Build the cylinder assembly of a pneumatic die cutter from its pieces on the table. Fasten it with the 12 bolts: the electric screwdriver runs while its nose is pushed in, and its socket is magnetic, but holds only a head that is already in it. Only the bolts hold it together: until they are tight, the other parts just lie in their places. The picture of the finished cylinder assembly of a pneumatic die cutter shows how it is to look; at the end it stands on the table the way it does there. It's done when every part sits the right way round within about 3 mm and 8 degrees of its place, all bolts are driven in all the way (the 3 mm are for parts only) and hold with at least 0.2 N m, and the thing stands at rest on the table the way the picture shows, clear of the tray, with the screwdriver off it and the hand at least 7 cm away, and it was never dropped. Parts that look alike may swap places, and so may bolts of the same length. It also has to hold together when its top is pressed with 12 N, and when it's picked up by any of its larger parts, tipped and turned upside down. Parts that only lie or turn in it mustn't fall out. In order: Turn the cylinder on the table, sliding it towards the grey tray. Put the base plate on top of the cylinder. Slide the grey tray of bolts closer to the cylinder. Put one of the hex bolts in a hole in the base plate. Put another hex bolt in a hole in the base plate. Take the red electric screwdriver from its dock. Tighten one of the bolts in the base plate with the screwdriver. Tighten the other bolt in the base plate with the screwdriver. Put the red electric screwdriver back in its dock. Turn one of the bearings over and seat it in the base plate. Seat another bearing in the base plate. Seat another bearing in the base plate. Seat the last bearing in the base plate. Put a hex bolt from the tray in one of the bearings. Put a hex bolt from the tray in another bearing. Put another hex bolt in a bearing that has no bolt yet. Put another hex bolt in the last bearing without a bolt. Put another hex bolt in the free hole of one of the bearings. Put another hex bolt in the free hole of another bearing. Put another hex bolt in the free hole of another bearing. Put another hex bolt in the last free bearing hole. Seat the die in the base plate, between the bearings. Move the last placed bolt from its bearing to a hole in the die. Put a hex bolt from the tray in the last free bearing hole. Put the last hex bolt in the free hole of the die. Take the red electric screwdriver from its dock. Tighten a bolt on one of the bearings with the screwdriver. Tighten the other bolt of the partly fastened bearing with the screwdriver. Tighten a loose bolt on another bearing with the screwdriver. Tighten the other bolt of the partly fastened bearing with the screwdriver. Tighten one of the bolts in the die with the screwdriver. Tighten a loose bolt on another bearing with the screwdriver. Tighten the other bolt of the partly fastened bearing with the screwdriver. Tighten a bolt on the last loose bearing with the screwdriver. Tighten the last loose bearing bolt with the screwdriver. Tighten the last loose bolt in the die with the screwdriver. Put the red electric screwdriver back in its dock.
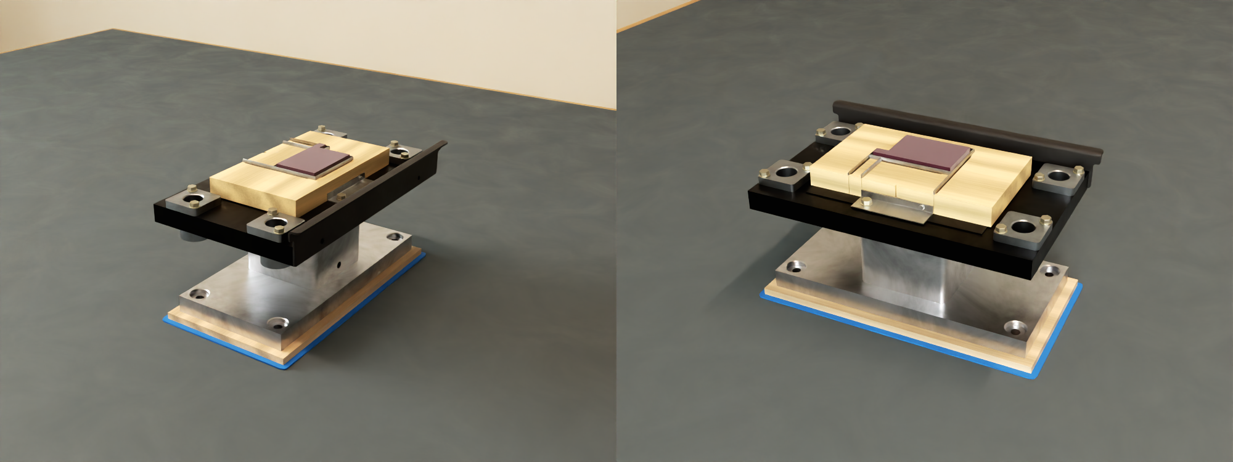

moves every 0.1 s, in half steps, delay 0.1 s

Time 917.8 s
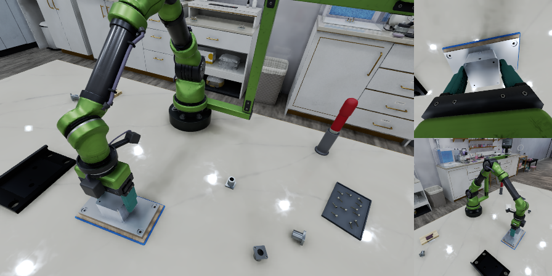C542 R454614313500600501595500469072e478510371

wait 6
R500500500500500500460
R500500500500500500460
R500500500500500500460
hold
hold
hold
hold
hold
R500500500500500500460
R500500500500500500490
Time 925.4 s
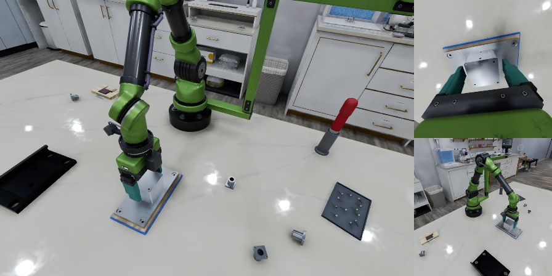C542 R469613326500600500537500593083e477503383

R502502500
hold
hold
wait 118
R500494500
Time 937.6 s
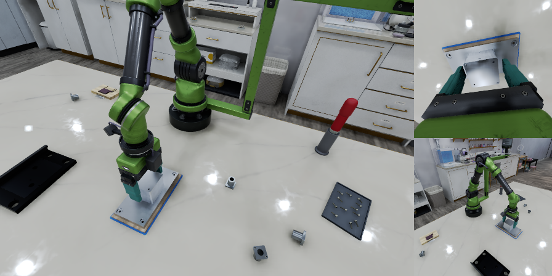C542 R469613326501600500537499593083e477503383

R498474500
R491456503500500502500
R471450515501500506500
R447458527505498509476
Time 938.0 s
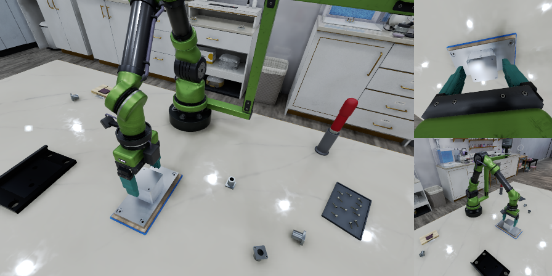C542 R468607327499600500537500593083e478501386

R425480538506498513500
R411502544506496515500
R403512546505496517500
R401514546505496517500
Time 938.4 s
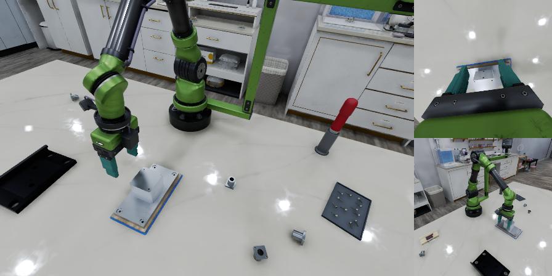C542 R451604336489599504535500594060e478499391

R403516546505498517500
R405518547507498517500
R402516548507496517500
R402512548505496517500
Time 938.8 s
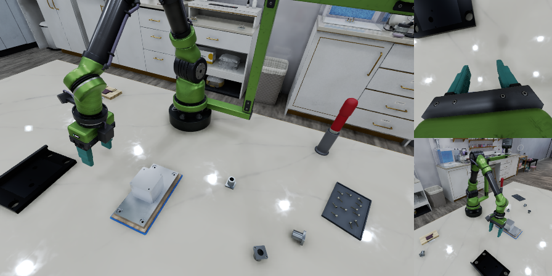C542 R429607346477597508533500595059e474500391

R403510546505498517500
R405510543505498517500
R417510536506498515500
R434514531504498511500
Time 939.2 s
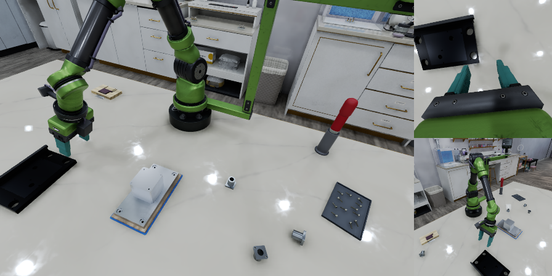C542 R408610356465593511531500595059e468502390

R462518518501498506500
R486518508
R498516502500500502500
R500510500
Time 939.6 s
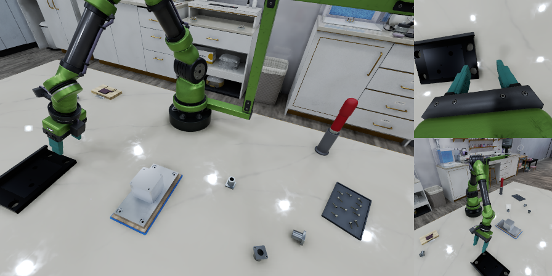C542 R401613359462592512530500596059e464504388

hold
R502502502
hold
hold
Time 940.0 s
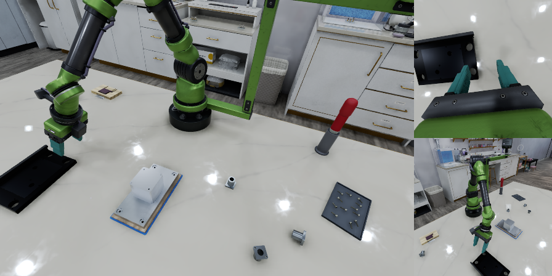C542 R401614359461591512530500596059e464505387

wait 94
R500508500
R500520500502500500500
R502528500
R502528500
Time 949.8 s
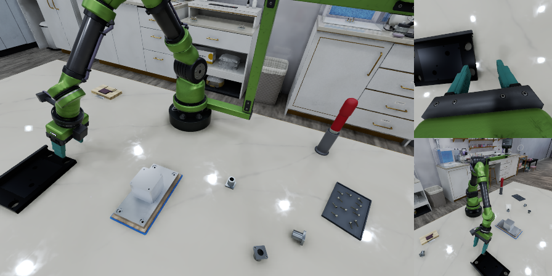C542 R401617359461591512530500596059e463505386

R502526502
R500520500
R504516501
R510512502
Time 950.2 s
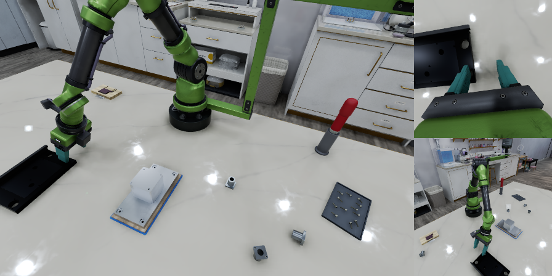C542 R402622360461591512529500596059e462508382

R518510503
R526510504
R534510506
R540510505
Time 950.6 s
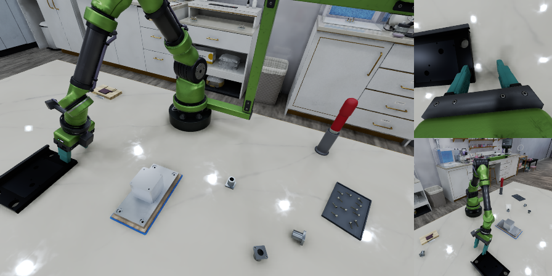C542 R403622360459590511531502595060e463508381

R542512505
R541514507
R543512509
R543512509
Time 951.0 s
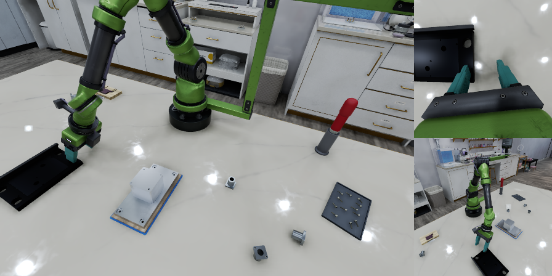C542 R408622360458590511531503595061e467506381

R543514509
R541514511
R545514512
R547516512
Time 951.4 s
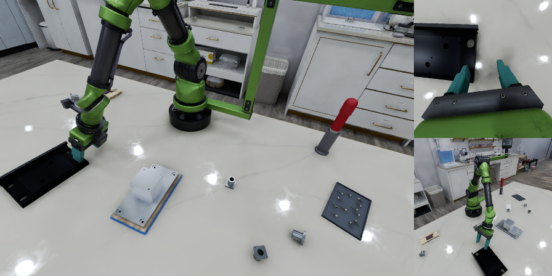C542 R413622361458590511532503595061e469505381

R545516512
R547514512
R549514512
R545514512
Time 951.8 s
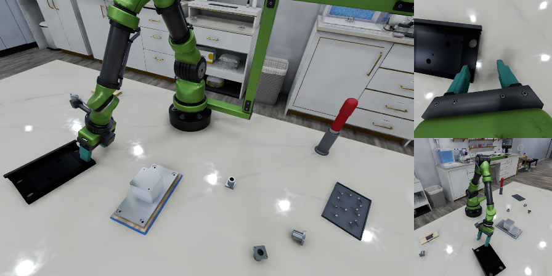C542 R417622361458590511532504595061e473504382

R533512510
R519508505
R509506506
R505506505
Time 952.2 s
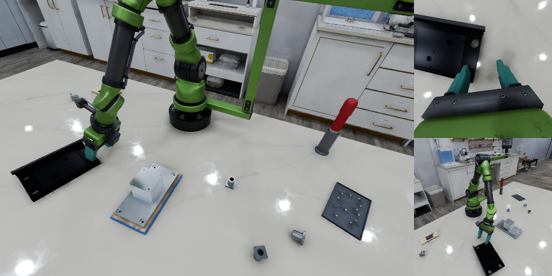C542 R421622362459590511531502595060e474503382

R503506505
hold
hold
hold
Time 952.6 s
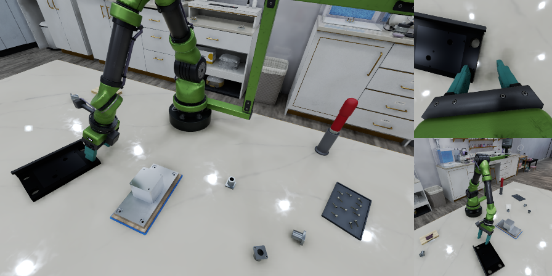C542 R421622362460591511530501595060e473503383

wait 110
R505498505
R506482503
R502460500501502496500
R494442497499508496500
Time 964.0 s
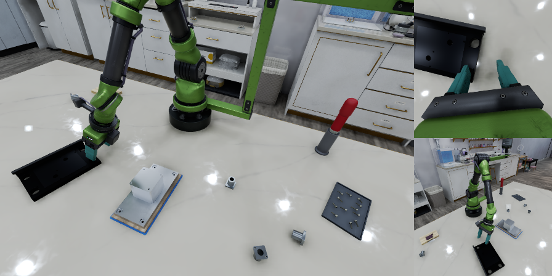C542 R421621362461591512530500595059e473502385

R488442498499516496500
R484460499497526491500
R482478499496532489500
R482484499494534489500
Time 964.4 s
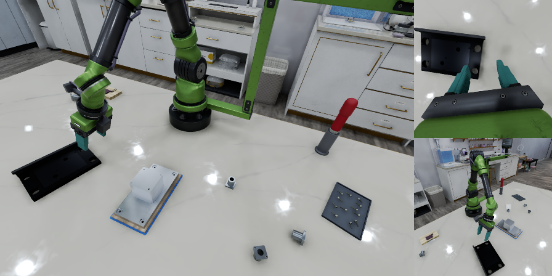C542 R419609362466593515541500591059e474499392

R482486499494534489496
R480488499494534489500
R480490501496534489500
R480490501496534489507
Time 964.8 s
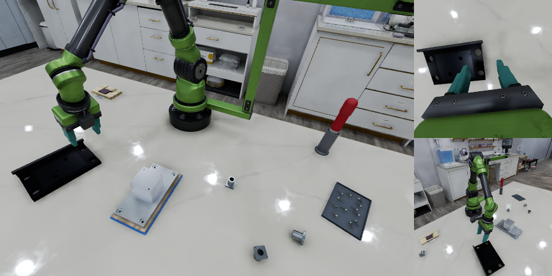C542 R415606361479596518563500578059e470500392

R480492501494534489500
R478494500494534489500
R478496498494532489500
R480496499494532489500
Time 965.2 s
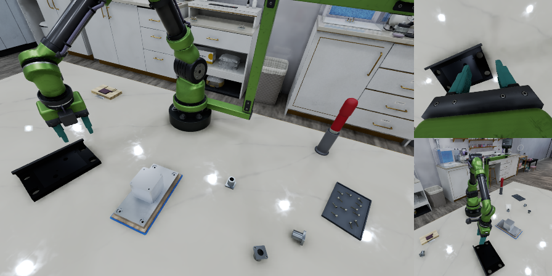C542 R411604362492598518581496559056e465503390

R480496499496534489500
R480496497496534489500
R481498495494534489500
R480500497494534489500
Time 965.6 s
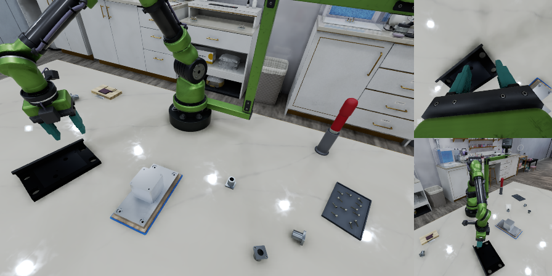C542 R406604361505599514592490537056e459506388

R480502497494534489500
R478504496493534491500
R479504494495534491500
R481504495496534489500
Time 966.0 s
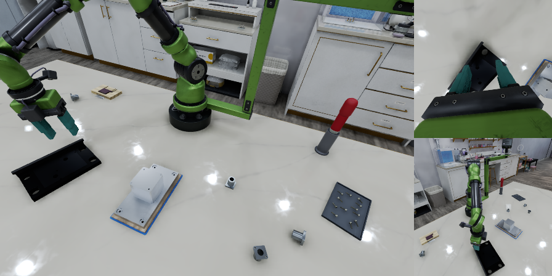C542 R402604360515599507598484512056e453510388

R481506495494534489500
R478506496494534489500e475522494
R476506496494534489500
R477508492494534489500
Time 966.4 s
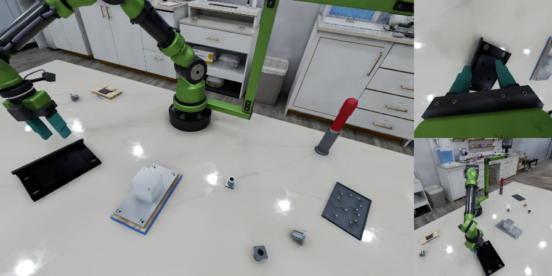C542 R397605359525597498596475488056e447514387

R477510494494534489500
R479512494494534489500
R479514494493534491500
R477518494495534491500
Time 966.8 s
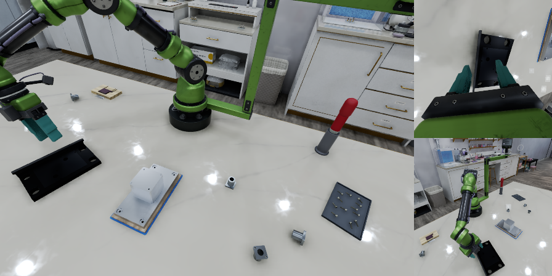C542 R392607357531594487587466465056e441519387

R476518496496530489500
R480516497495526491500
R484512497495522493500
R490508498497514495500
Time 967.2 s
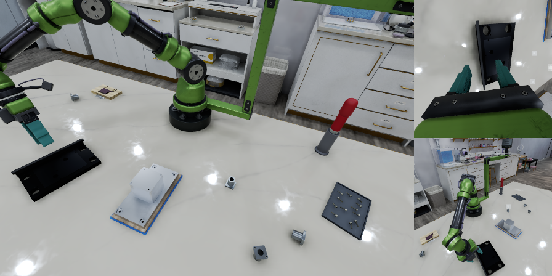C542 R388611356534591476574459447056e436524388

R494506499498508498500
hold
R498502500500502500500
hold
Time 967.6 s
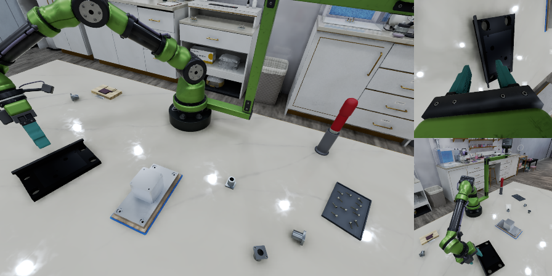C542 R386612356534590472569456442056e434526388

hold
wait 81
R502506498500500500466
R509522493
R514536488
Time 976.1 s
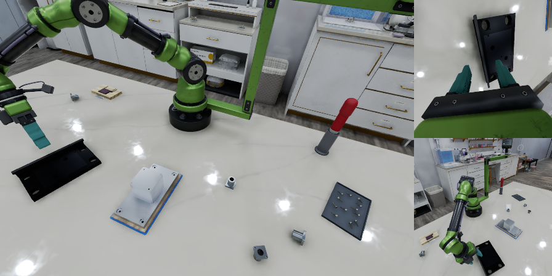C542 R386613356534590472569456442056e434526388

R515538486
R512532490
R509522493
R507514495
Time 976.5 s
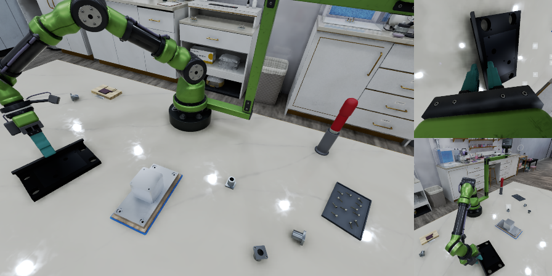C542 R389619354534590472569456442022e434528386

R505508497
R502506498
hold
hold
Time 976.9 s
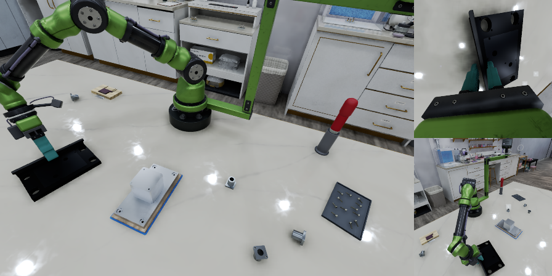C542 R390622353534590472569456442022e434528386

hold
R500500500
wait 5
R500500500500500500478
hold
hold
hold
hold
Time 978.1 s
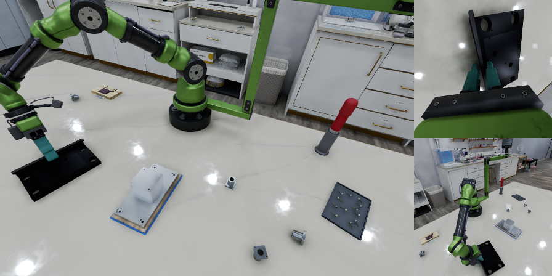C542 R390623353534590472569456442012e434529386

hold
R500496500
hold
hold
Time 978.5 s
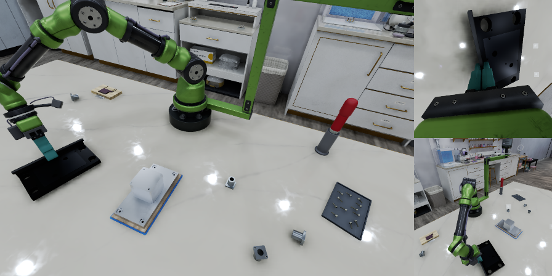C542 R390622353533590472569457442006e434528385

hold
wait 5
R500494500500500500500
R500486498505500507500
R503476496510500514500
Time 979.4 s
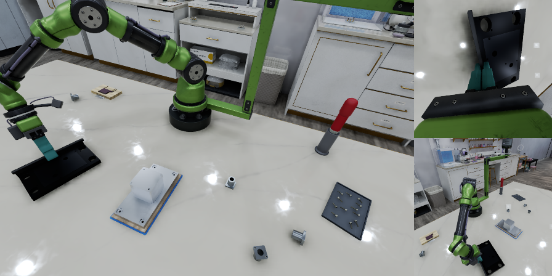C542 R390622353532591473570458441006e435528385

R505468495515500519500
R505466495517500519500
R508464491517498519500
R510466491517500521500
